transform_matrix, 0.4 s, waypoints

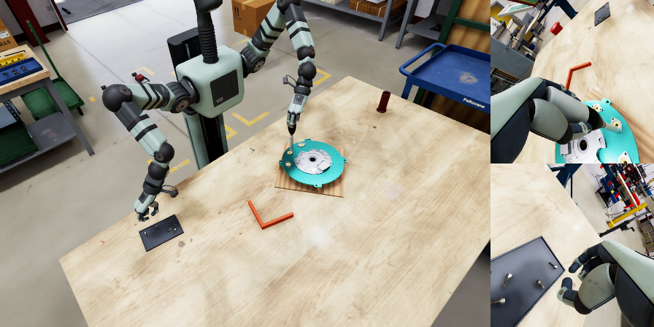R 335 -551 72, 0 0 -100, -2 -100 0, 3, tips 14 28 90, 15 51 92, 5 36 62, -9 34 56. L 442 87 203, -2 -5 -100, -43 90 -4, 27, tips 12 -19 104, 19 -59 106, 5 -58 105, -8 -36 47. Base. Camera 1077 -656 983, -55 42 -72, 66 75 -7
right matrix: 1.000 -0.022 -0.002 0.335 -0.022 -1.000 0.002 -0.551 -0.002 -0.002 -1.000 0.072; gripper: 0.003; thumb: 0.014 0.028 0.090; index: 0.015 0.051 0.092; middle: 0.005 0.036 0.062; ring: -0.009 0.034 0.056
left matrix: -0.904 -0.426 -0.023 0.442 -0.425 0.904 -0.050 0.087 0.042 -0.036 -0.998 0.203; gripper: 0.027; thumb: 0.012 -0.019 0.104; index: 0.019 -0.059 0.106; middle: 0.005 -0.058 0.105; ring: -0.008 -0.036 0.047
base: 0.000 0.000 0.000

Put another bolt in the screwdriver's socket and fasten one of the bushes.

right matrix: 1.000 -0.022 -0.002 0.335 -0.022 -1.000 0.002 -0.551 -0.003 -0.002 -1.000 0.072; index: 0.014 0.051 0.092; middle: 0.005 0.036 0.063
left matrix: -0.904 -0.427 -0.025 0.442 -0.425 0.904 -0.051 0.088 0.045 -0.036 -0.998 0.201; gripper: 0.012; thumb: 0.014 -0.039 0.099; index: 0.019 -0.048 0.102; middle: 0.005 -0.050 0.103
